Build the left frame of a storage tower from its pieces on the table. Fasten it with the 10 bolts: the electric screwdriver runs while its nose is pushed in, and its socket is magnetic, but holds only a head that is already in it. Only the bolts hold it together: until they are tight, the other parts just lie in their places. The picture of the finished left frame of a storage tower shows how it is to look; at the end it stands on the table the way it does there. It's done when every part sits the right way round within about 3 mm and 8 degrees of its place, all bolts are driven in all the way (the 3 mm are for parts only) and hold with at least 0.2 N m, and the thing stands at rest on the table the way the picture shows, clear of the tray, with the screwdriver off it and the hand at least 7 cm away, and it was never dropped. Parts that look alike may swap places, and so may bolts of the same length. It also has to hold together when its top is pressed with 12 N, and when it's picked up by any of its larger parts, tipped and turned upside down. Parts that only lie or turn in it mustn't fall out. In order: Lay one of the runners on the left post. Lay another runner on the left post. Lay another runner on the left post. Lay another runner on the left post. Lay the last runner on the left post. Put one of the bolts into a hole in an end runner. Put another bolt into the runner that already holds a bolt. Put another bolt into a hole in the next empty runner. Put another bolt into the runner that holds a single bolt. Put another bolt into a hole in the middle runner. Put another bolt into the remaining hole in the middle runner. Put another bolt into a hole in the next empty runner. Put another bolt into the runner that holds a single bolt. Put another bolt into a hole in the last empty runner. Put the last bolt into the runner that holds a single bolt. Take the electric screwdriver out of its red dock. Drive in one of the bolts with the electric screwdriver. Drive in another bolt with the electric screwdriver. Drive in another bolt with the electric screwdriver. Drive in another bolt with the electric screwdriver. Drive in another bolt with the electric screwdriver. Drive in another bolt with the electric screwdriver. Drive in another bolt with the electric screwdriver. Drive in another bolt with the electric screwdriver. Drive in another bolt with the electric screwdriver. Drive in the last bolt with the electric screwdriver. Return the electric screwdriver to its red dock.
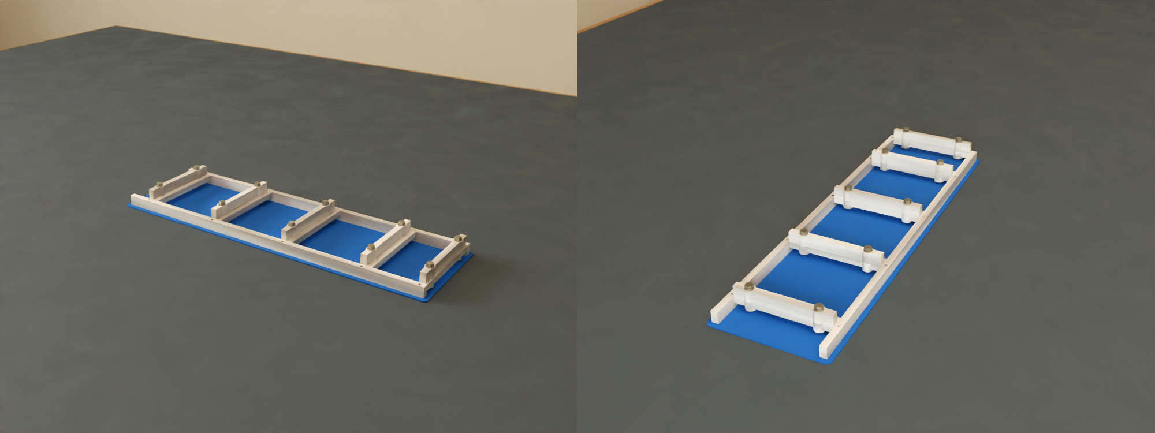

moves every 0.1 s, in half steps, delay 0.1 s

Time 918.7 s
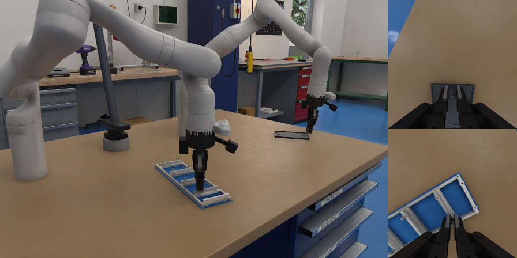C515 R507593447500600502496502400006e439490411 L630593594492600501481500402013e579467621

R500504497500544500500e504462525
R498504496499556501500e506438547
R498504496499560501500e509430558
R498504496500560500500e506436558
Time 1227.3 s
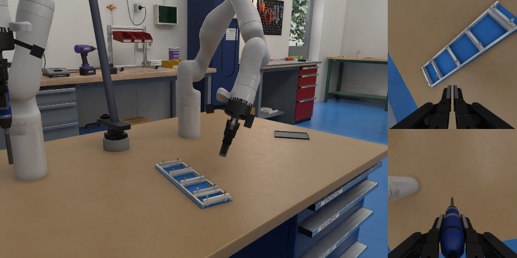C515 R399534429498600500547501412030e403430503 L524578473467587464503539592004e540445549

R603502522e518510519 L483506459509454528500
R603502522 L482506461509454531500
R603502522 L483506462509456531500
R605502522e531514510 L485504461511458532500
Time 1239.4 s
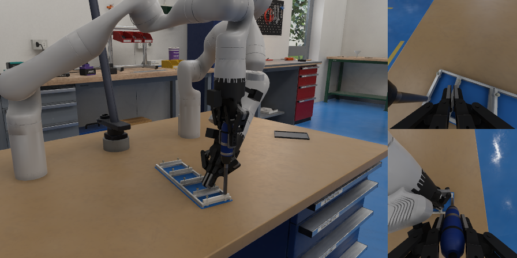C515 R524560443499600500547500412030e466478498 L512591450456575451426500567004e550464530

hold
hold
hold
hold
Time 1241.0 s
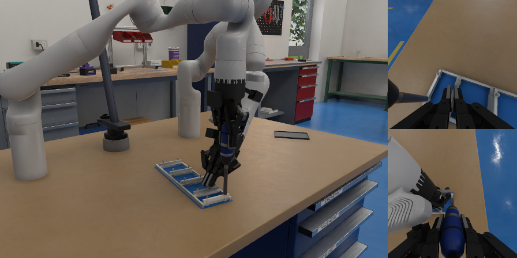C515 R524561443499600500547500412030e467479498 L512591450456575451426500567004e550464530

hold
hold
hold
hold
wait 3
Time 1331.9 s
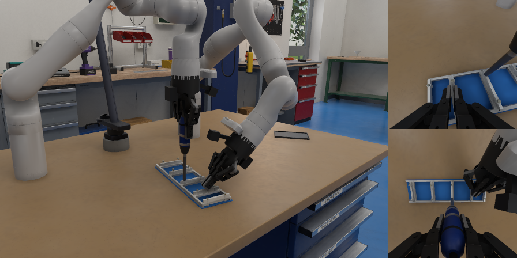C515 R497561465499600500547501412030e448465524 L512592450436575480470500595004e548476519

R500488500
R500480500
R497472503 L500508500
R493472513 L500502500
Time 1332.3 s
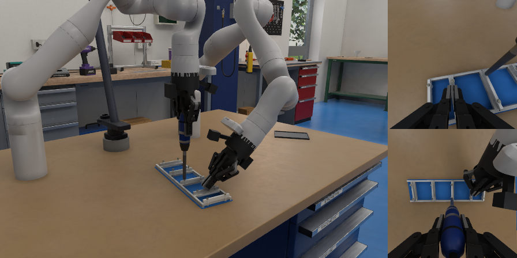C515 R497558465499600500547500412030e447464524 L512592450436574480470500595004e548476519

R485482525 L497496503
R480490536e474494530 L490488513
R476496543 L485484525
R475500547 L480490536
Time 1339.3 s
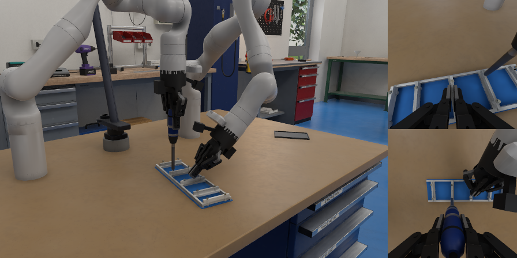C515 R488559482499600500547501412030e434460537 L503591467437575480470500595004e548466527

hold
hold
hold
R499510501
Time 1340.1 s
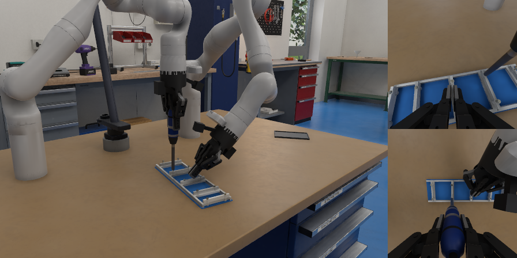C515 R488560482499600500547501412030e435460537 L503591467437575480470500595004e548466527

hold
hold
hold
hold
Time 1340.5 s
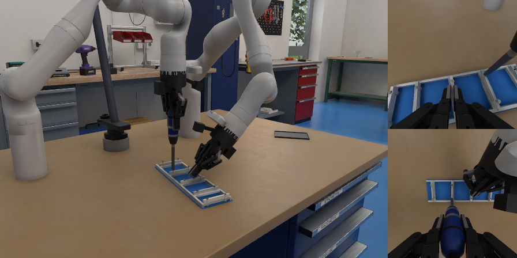C515 R488560482499600500547501412030e435461537 L503591467437575480470500595004e548466527

hold
hold
R499508501
R499510501
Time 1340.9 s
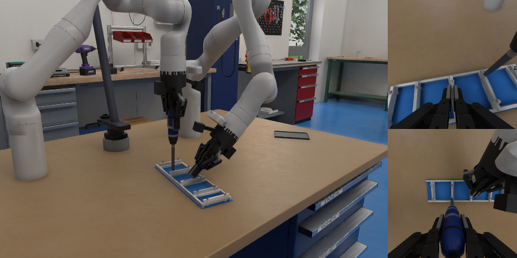C515 R488560482499600500547501412030e435461537 L503591467437575480470500595004e548466527

hold
hold
hold
R499510501
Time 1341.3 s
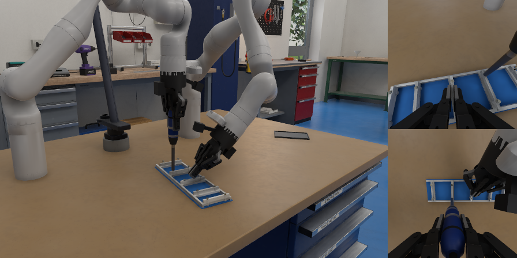C515 R488560482499600500547501412030e435461537 L503591467437575480470500595004e548466527

hold
hold
hold
hold
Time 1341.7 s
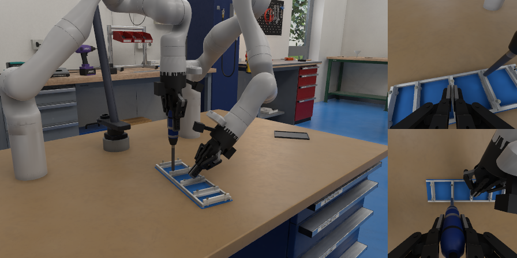C515 R488560482499600500547501412030e435461537 L503591467437575480470500595004e548466527

R499510501
hold
hold
hold
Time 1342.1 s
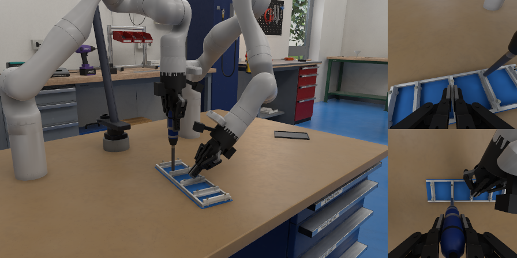C515 R488561482499600500547501412030e435461537 L503591467437575480470500595004e548466527

hold
R499510501
hold
hold
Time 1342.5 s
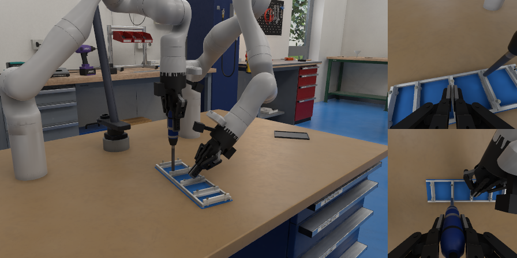C515 R488561482499600500547501412030e435461537 L503591467437575480470500595004e548466527

hold
R499510501
hold
R499510501
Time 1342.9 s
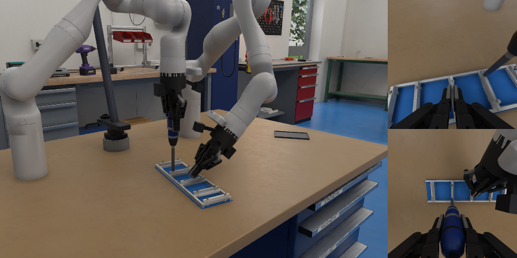C515 R488561482499600500547501412030e435461537 L503591467437575480470500595004e548466527

hold
R501510501
R501510501
R500512500
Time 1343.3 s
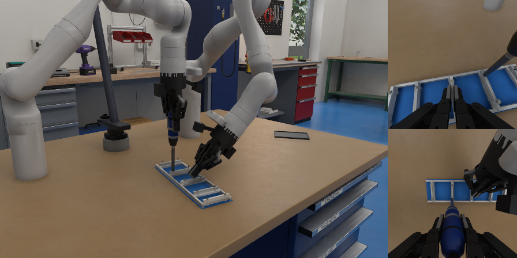C515 R488561482498600500547501412030e435461537 L503591467437575480470500595004e548466527

hold
hold
hold
hold
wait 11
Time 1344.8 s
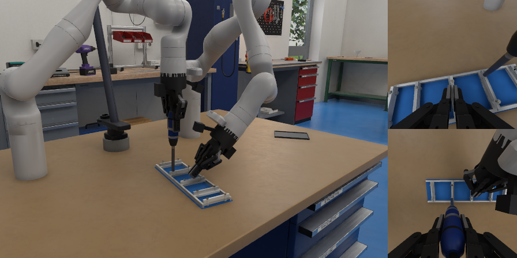C515 R488561482499600500547501412030e435461537 L503591467437575480470500595004e548466527

hold
L501504499
L501508496
R499510501 L500510497
R499508501 L499510499
R499500501 L500510500
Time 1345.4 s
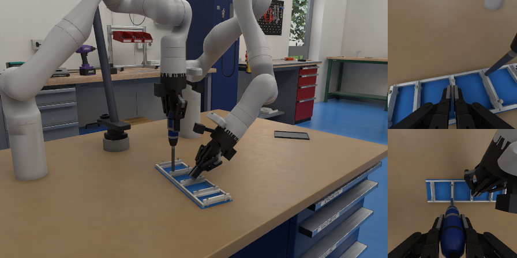C515 R488561482499600500547501412030e435461537 L503592467437575480470500595004e548467526

R499490501
R499482501e494498503
R501476501
R513472507 L499506501
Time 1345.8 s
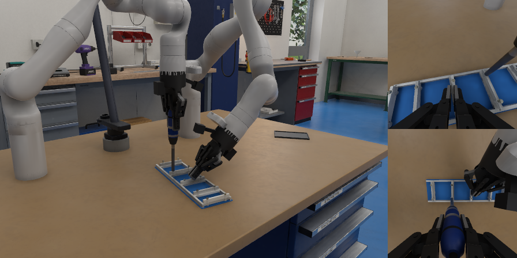C515 R488559482499600500547500412030e434460537 L503592467436574480470500595004e548467526

R523480513 L499502501501498499500
R535488519 L497498500
R539496520 L497494500
R540500521
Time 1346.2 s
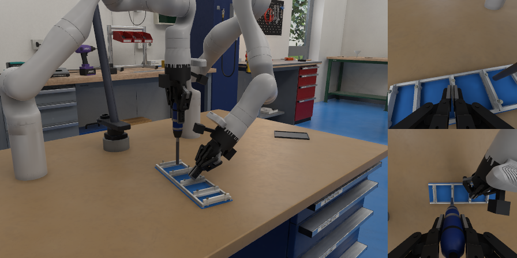C515 R492555484499600500547500412030e435461537 L503592467437575480469500595004e547467526

R536504517
R523506511
R510506504
hold
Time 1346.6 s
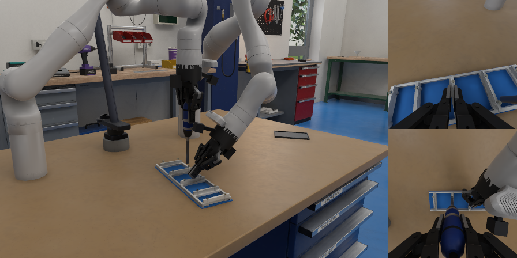C515 R499556488498600500547501412030e439464537 L502591467437575480469500595004e547466526

R499500501
hold
hold
hold
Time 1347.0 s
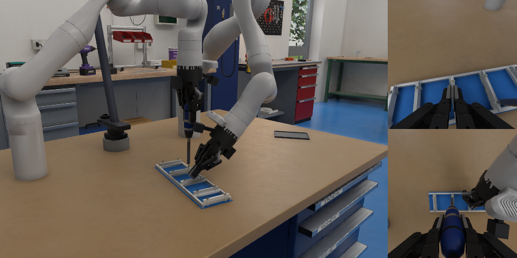C515 R500556488499600500547501412030e439464537 L502591467437575480469500595004e547466526

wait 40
R500500500
R501502501
R501504501
R500506500
R500506500
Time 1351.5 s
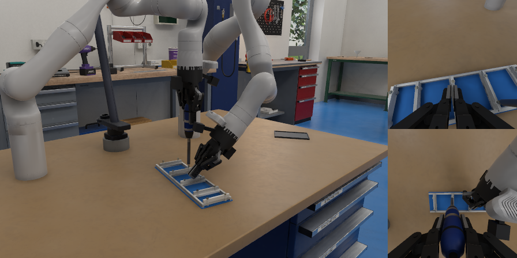C515 R500557488499600500547501412030e439465537 L502591467437575480469500595004e547466526

R500506500
R500506500
R499508499
R499512499
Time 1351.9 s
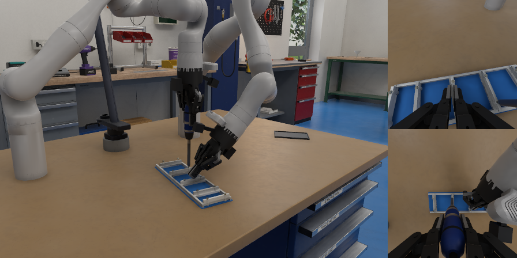C515 R500558488499600500547501412030e439465537 L502591467437575480469500595004e547466526

R500514500
R499514501
hold
R499508501
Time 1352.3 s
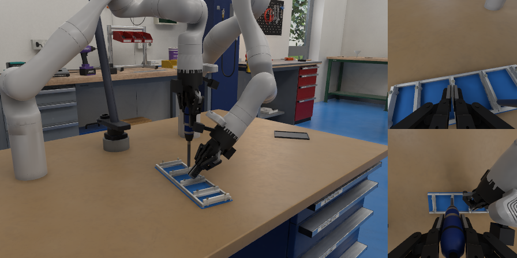C515 R500559488499600500547501412030e439465538 L502591467437575480469500595004e547466526

hold
hold
hold
hold
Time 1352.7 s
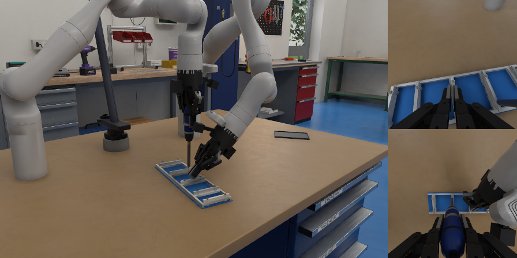C515 R500559488499600500547500412030e439465538 L502591467437575480469500595004e547466526

R499510501
hold
hold
hold
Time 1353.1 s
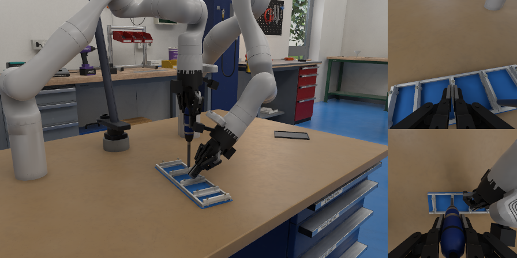C515 R500559488499600500547501412030e439465538 L502591467437575480469500595004e547466526

hold
hold
hold
hold
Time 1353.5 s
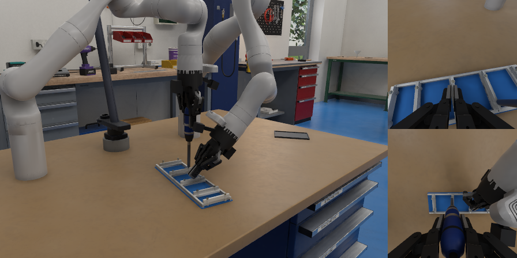C515 R500560488499600500547501412030e439465538 L502591467437575480469500595004e547466526

hold
hold
hold
R499508501
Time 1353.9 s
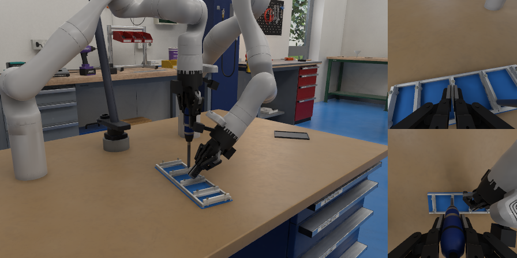C515 R500560488499600500547501412030e439465538 L502591467437575480469500595004e547466526

hold
hold
R499508501
hold
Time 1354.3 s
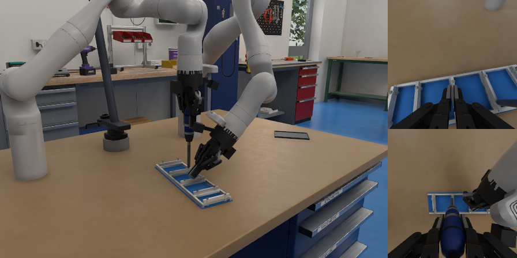C515 R500560488499600500547501412030e439466538 L502591467437575480469500595004e547466526

hold
R500510500
hold
hold
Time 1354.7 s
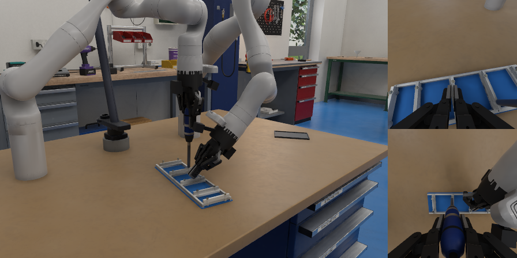C515 R500560488499600500547501412030e440466538 L502591467437575480469500595004e547466526

R499510501
hold
hold
hold
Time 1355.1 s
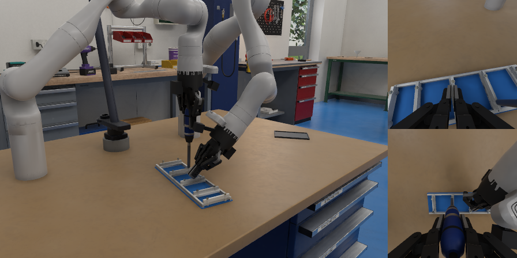C515 R500560488499600500547501412030e440466538 L502591467437575480469500595004e547466526

hold
R500510500
hold
hold
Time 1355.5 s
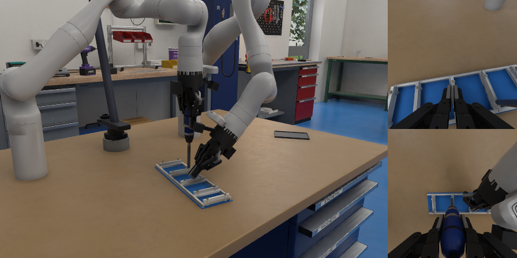C515 R500560488499600500547501412030e440466538 L502591467437575480469500595004e547466526

R499508501
Re503512508
R499510501
hold
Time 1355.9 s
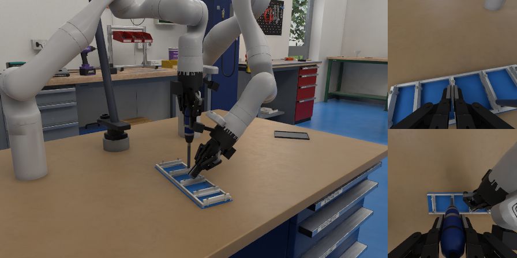C515 R500561488499600500547501412030e440467538 L502591467437575480469500595004e547466526

hold
R499510501
hold
hold
